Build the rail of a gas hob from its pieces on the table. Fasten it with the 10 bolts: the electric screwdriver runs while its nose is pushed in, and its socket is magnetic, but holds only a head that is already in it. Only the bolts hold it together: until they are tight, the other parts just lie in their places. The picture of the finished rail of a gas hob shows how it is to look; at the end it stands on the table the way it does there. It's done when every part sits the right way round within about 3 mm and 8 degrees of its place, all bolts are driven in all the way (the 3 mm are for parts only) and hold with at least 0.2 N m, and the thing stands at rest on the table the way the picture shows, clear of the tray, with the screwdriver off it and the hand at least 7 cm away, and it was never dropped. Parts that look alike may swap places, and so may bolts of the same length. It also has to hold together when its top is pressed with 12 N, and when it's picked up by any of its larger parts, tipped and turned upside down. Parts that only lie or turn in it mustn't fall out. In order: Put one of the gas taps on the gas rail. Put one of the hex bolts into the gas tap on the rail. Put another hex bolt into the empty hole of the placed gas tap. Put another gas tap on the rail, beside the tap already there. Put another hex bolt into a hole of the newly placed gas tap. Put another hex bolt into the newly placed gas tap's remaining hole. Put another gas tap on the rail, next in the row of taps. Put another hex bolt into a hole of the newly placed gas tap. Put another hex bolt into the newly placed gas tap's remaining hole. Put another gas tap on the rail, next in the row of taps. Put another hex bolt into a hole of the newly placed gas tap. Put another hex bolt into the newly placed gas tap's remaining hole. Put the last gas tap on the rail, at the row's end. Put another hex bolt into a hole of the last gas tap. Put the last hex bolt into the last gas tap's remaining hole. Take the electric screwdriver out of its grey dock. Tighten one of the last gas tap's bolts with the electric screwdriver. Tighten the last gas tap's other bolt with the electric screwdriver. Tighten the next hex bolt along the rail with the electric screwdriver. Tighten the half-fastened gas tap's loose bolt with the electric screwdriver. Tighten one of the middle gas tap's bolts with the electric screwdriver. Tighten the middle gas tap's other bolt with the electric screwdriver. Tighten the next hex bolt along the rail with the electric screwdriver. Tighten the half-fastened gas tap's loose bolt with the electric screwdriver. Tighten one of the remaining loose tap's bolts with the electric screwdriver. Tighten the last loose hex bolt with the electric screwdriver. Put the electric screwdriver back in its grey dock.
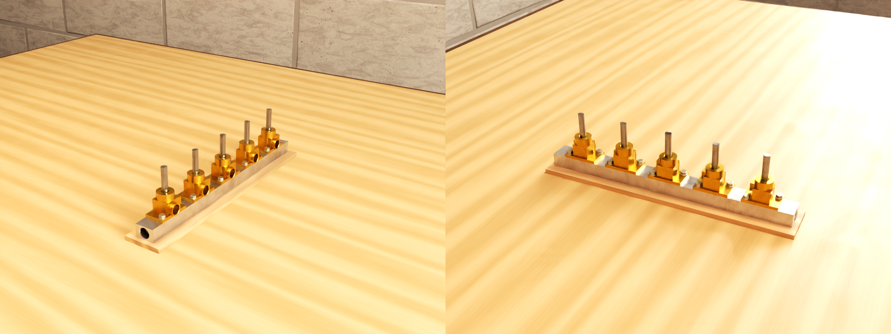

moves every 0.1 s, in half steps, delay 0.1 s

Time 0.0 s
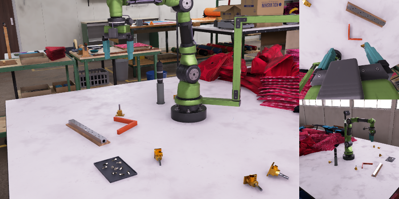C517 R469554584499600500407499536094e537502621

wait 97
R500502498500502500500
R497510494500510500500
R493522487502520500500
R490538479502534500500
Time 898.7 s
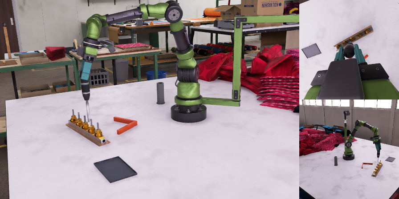C517 R431572581471595490467500594033e525510596

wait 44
R500500500500500502500
R500504500500500504500
R502508500500500504500
R500510500
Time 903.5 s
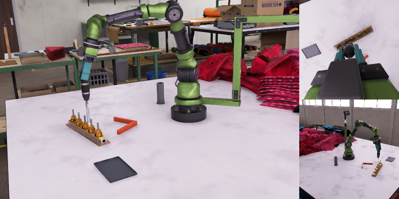C517 R431573581469595489467500594033e525510596

R500510500
R500508500
R500506500
R500506500
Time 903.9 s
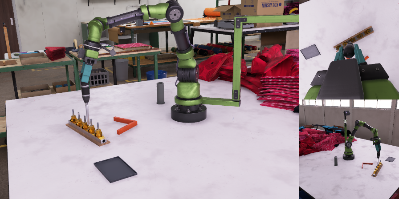C517 R431575581469594489467500594033e525510596

R500506502e501504492
R498504502
R498502502
hold
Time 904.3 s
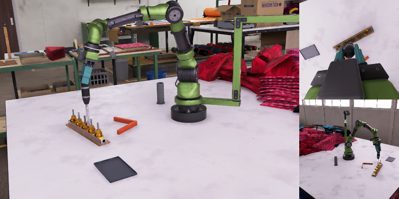C517 R431577582469595489467500594033e525510595

R500502500
R500502500
R500504500
R498504500
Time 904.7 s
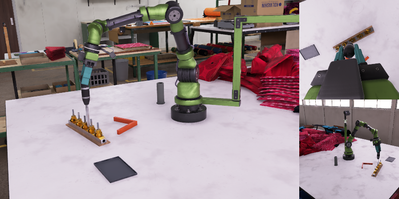C517 R431577582469595489467500594033e525510595

R498508500
R500512500
R500512500
R500514500
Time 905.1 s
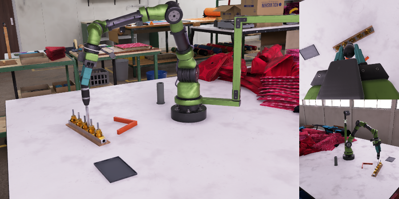C517 R431578582469595489467500594033e525511594

R500514500500500502500
R500514500
hold
hold
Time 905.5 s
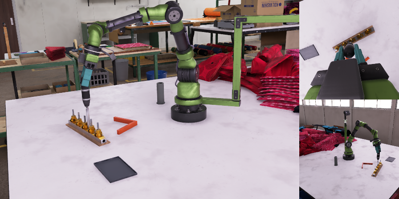C517 R431579582469594489467500594033e525511594

R500510500
hold
hold
R500510500
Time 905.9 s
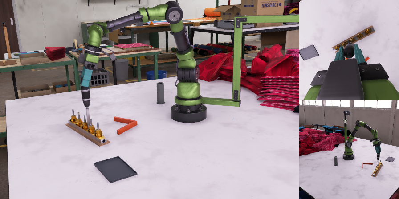C517 R431579582469594489467500594033e525511594

hold
R498510500
hold
R500510500
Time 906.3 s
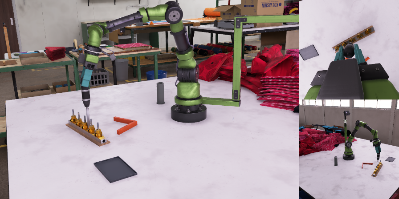C517 R431579582469595489467500594033e524511594

R500512500
hold
hold
R500512500
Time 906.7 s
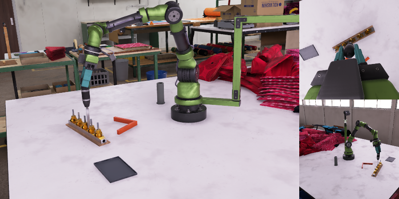C517 R431580582469595489467500594033e524511594

hold
R500512500
R500514500
hold
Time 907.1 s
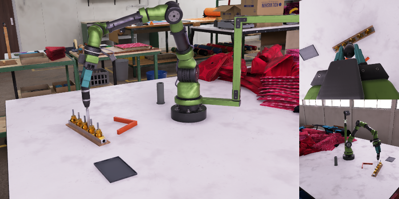C517 R431580582469595489467500594033e524511594

hold
hold
hold
hold
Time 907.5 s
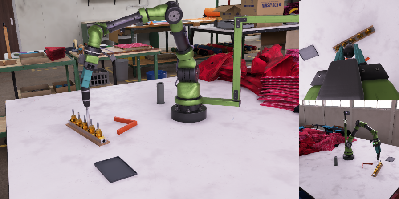C517 R431580582469594489467500594033e524511594

hold
R500512500
hold
hold
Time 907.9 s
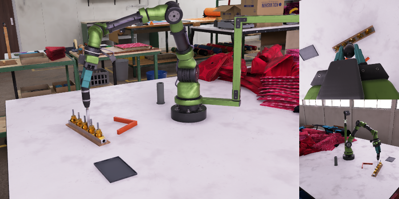C517 R431580582469594489467500594033e524511594

hold
hold
hold
hold
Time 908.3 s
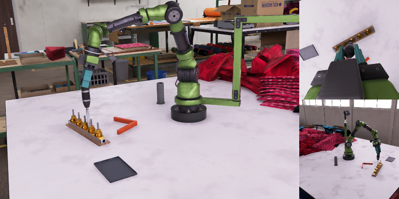C517 R431580582469594489467500594033e524511594

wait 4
R500510500
R500502500
R500496500
R498494500
R498494500
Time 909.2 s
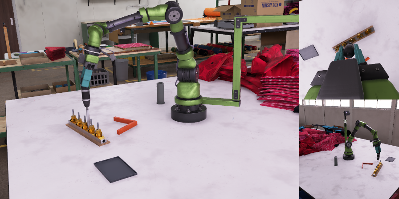C517 R431579582469594489467500594033e524511594

R498492500
R500490500
R500490502
hold
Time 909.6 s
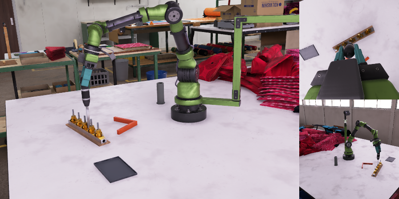C517 R431578582469594489467500594033e525510595

hold
R500498500
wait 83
R502490500
R502478498
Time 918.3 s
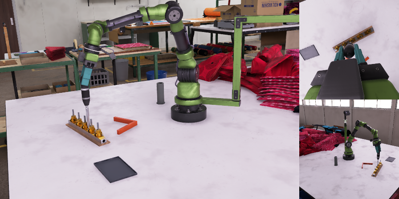C517 R431578582469594489467500594033e525510595

R501472486
R503472470
R501480464
R499488470
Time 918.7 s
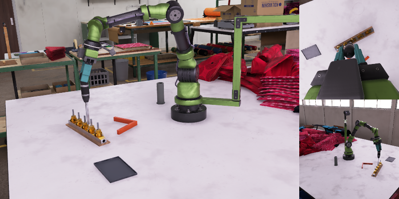C517 R431573578469594489467500594033e526511594

R500496480
hold
hold
R500498500
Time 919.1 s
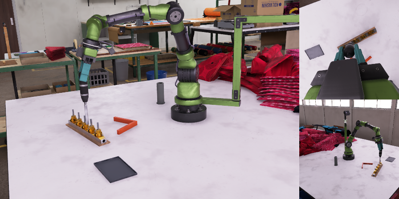C517 R431572574469594489467500594033e525511593

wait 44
R502500500
R506504503
R506508505
R504510504
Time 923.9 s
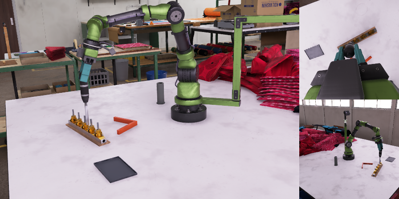C517 R432573575468594489467500594033e526511593

R502510500
R500508498
R500508498
R500506500
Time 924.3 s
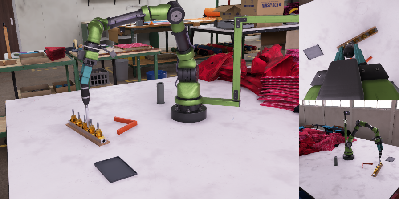C517 R432575575469594489467500594033e526511593

R502504500
R500504500
R500504500
R500504500
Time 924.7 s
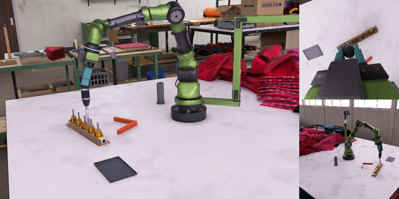C517 R432577575469594489467500594033e526511593

R502502500
R502502500
R500502502
hold
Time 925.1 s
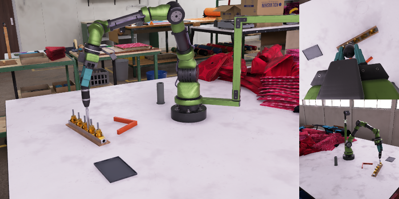C517 R432577575468594489467500594033e526511593

R500500500
R500498500
R500496498
R496494498
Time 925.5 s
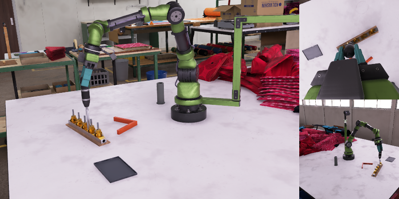C517 R432577575469594489467500594033e526511593

R496494496
R498498498
R500500498
R500502500
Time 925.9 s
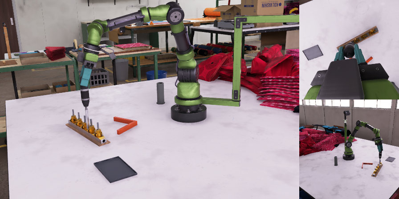C517 R432577574469594489467500594033e525511592

R500504500
R500506500
R500506500
R500506500
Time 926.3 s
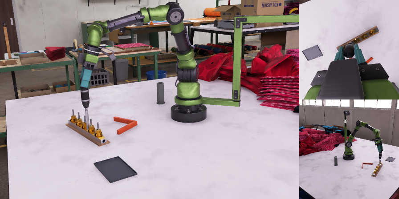C517 R431578574469594489467500594033e525511592

R500508500
R500512500
R500512500
hold
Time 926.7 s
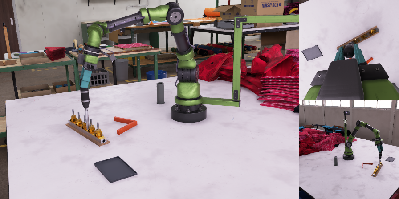C517 R431579574469594489467500594033e525512592

R500510500
hold
R502510500
hold
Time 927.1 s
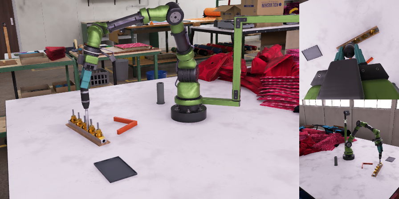C517 R431579574469594489467500594033e525512592

R502510500
hold
R500512500
hold
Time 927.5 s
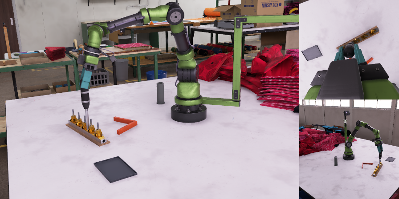C517 R432579574468594489467500594033e525512592

hold
hold
R500512500
hold
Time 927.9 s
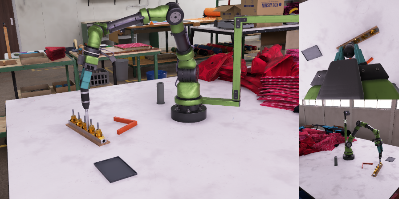C517 R431580574469594489467500594033e525512592

hold
hold
R500512500
hold
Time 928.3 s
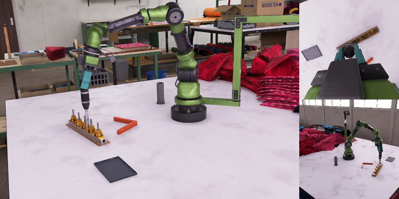C517 R431580574469594489467500594033e525512592

hold
hold
hold
R502512500
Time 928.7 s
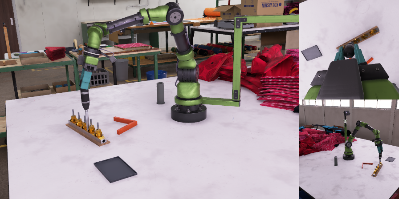C517 R431580574469594489467500594033e525512592

hold
hold
hold
R502512500
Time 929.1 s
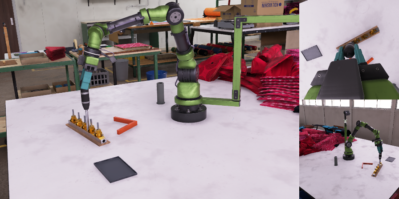C517 R432580574468594489467500594033e525512592

hold
hold
hold
hold
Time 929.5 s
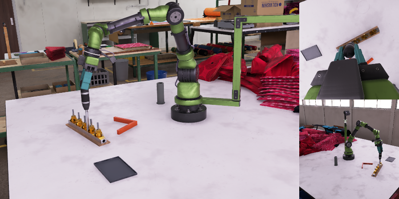C517 R432580574468594489466500594033e525511592

hold
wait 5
R500510500
R500502500
R500494500
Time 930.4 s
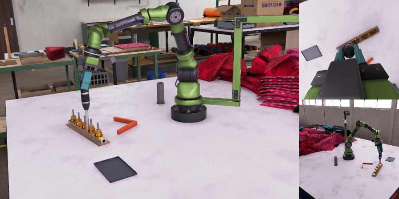C517 R432580574468594489467500594033e525512592

R500492500
R500494500
R500492500
R500490500
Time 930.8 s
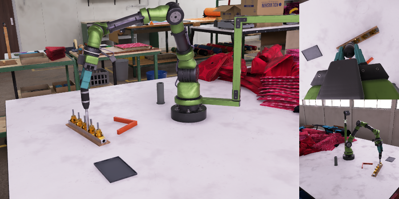C517 R431579574468594489467500594033e525512592

R500490500
R500492500
hold
hold
